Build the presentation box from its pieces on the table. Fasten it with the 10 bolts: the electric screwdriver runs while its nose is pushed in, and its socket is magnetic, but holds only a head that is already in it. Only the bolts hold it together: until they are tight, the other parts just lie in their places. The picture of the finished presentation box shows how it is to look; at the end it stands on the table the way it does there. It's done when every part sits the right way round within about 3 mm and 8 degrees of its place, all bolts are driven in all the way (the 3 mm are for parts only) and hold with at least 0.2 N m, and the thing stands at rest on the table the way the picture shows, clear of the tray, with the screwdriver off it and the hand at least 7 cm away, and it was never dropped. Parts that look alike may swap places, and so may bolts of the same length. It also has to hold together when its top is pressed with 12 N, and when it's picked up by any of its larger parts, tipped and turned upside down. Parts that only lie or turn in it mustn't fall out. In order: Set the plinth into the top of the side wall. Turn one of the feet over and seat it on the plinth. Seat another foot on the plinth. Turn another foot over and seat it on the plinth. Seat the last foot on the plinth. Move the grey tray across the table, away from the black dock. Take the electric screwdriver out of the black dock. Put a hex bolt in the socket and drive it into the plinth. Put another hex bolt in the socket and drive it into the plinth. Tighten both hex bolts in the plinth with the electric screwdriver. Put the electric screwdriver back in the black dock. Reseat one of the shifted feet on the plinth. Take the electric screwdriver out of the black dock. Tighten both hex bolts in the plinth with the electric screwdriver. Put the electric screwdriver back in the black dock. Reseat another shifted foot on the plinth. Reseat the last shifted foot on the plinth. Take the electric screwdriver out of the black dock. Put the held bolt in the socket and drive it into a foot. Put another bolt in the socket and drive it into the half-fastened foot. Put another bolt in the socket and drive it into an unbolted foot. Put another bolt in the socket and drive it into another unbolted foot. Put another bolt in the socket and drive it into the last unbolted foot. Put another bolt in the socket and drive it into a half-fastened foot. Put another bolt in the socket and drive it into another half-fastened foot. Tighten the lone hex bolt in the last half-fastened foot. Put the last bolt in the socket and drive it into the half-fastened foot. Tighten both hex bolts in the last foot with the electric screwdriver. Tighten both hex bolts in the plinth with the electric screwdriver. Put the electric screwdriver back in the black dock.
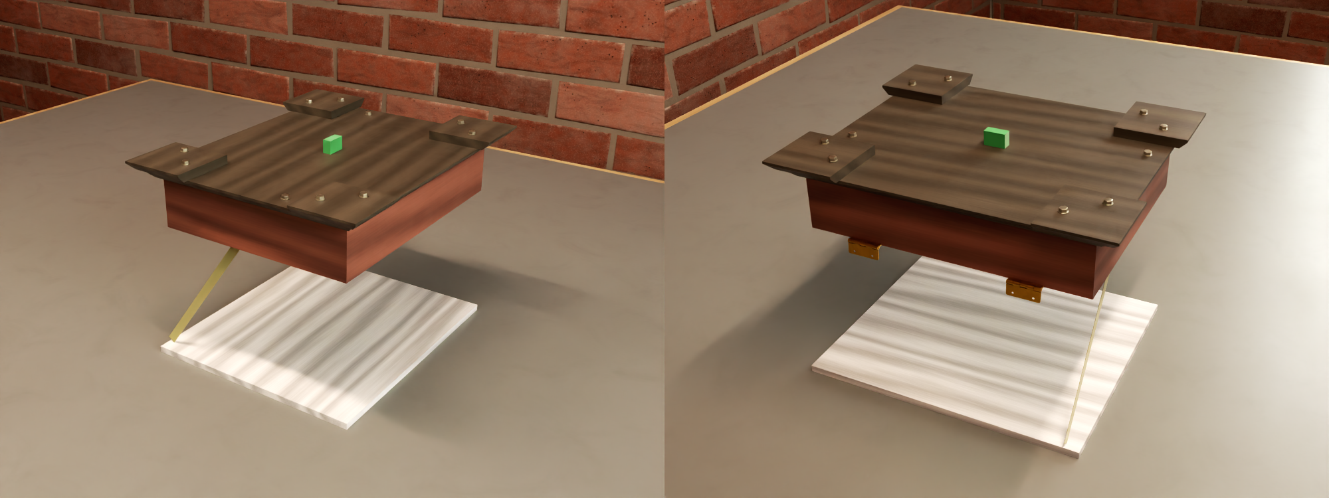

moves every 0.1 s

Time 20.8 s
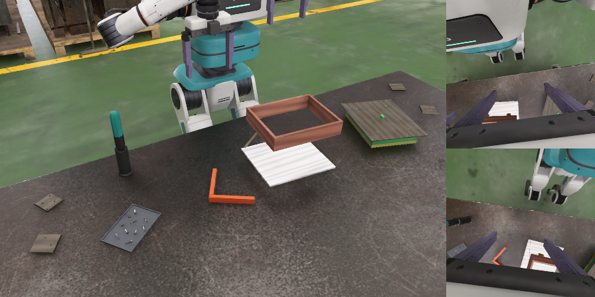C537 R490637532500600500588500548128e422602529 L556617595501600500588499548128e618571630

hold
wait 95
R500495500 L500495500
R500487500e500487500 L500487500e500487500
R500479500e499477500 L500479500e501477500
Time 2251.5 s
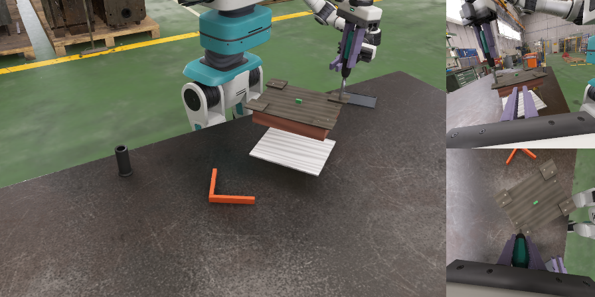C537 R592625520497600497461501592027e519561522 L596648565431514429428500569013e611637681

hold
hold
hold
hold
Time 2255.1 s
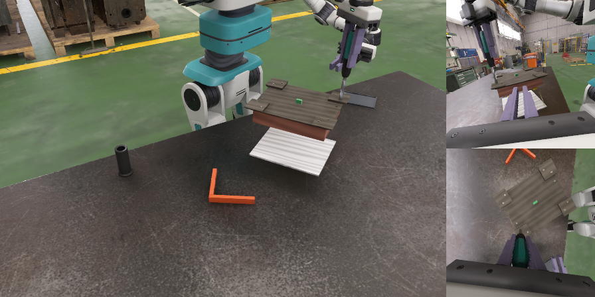C537 R592625520497600498462500592027e519561522 L596648565431514429428500569013e611637681

hold
hold
hold
hold
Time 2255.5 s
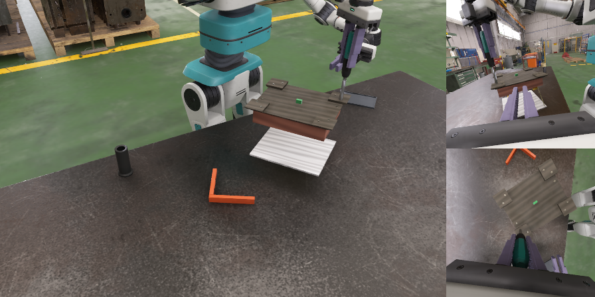C537 R592625520497600498462501592027e519561522 L596648565431514429428500569013e611637681

hold
hold
R499499500
hold
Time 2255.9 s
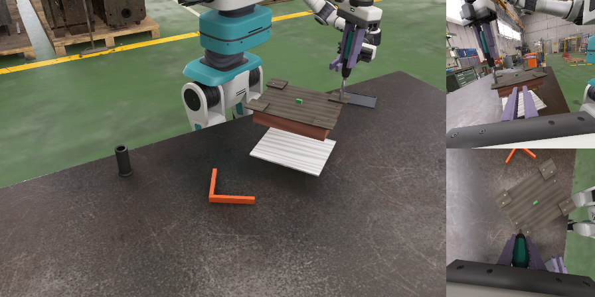C537 R592625520497600499462500592027e519561522 L596648565431514429428500569013e611637681

hold
R499500501
R499499500
hold
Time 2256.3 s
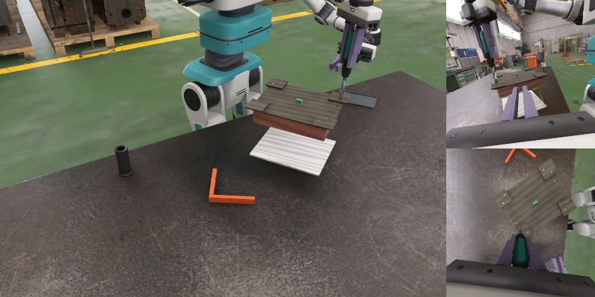C537 R592625520497600499462500592027e519561522 L596648565431514429428500569013e611637681

hold
hold
hold
hold
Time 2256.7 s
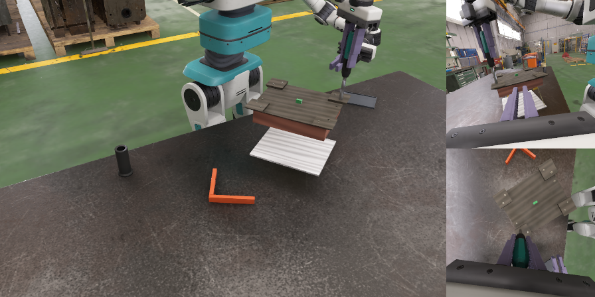C537 R592625520497600498462500592027e519561522 L596648565431514429428500569013e611637681

hold
hold
hold
hold
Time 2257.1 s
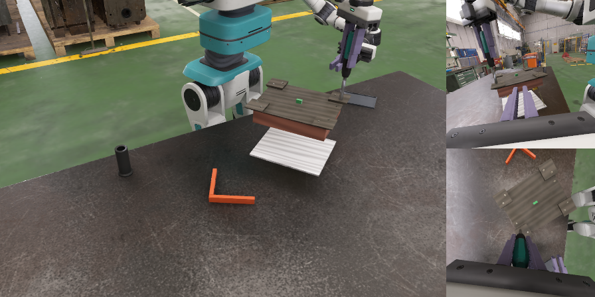C537 R592625520497600498462500592026e519561522 L596648565431514429428500569013e611637681

hold
hold
hold
hold
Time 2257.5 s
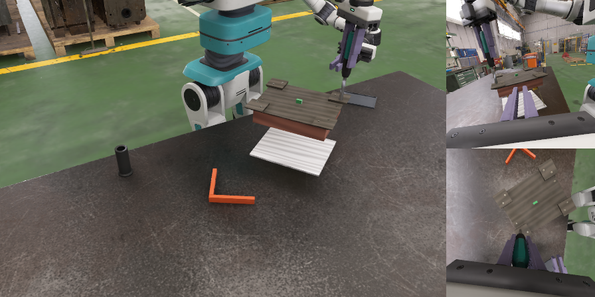C537 R592625520497600499462500592027e519561522 L596648565431514429428500569013e611637681

hold
hold
hold
hold
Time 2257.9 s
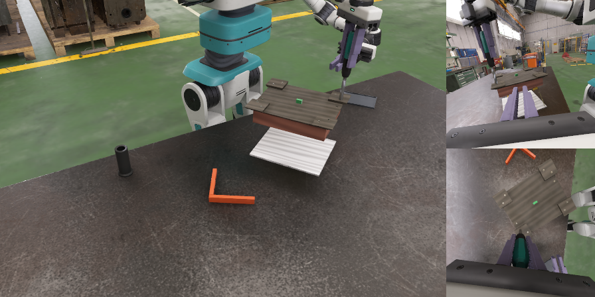C537 R592625520497600498462500592027e519561522 L596648565431514429428500569013e611637681

R499500500
R499499500
hold
hold
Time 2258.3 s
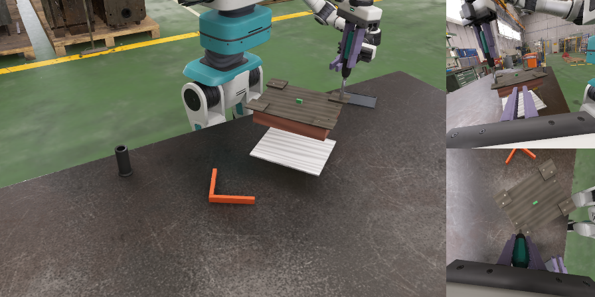C537 R592625520497600498462501592027e519561522 L596648565431514429428500569013e611637682

hold
hold
hold
hold
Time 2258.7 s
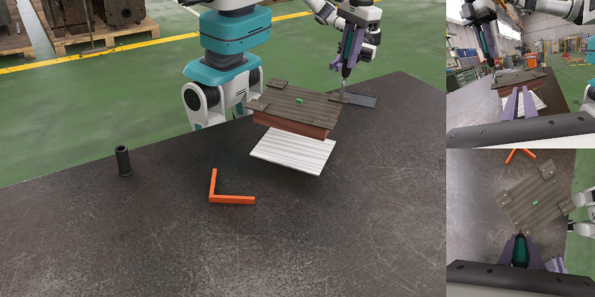C537 R592625520497600498462501592026e519561522 L596648565431514429428500569013e611637681

hold
hold
hold
hold
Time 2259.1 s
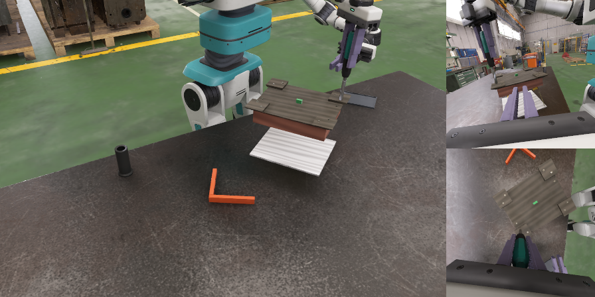C537 R592625520497600498462500592027e519561522 L596648565431514429428500569013e611637681

hold
hold
hold
hold
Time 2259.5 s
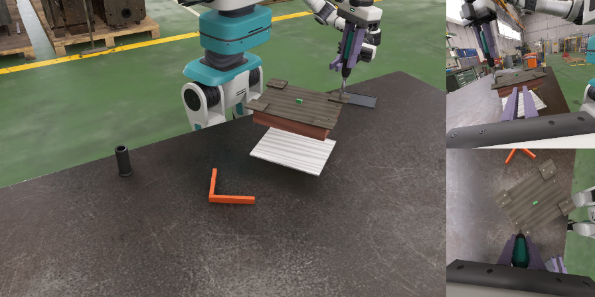C537 R592625520497600498462500592027e519561522 L596648565431514429428500569013e611637681

R499500500
hold
hold
hold
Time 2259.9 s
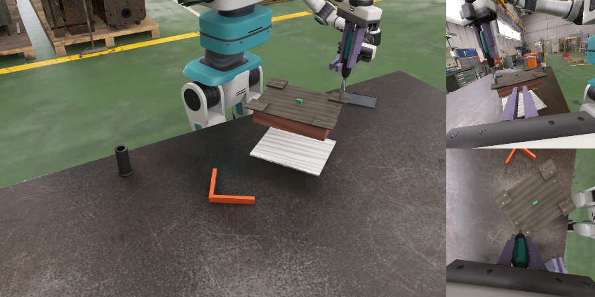C537 R592625520497600498462500592027e519561522 L596648565431514429428500569013e611637682

hold
hold
hold
hold
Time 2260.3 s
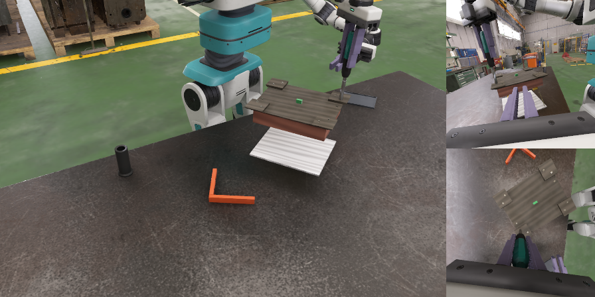C537 R592625520497600498462500592027e519561522 L596648565431514429428500569013e611637681

hold
hold
hold
hold
